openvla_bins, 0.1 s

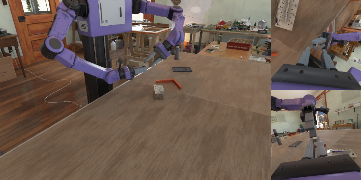R 52 -127 1115, 97 -22 13, 21 44 -87, 12. L 86 -166 1115, -72 68 16, -66 -59 -45, 38. Base. Camera 524, 0 -89 -45

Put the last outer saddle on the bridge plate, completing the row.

128 128 128 128 128 128 0 126 129 128 128 128 128 103 128 128 128
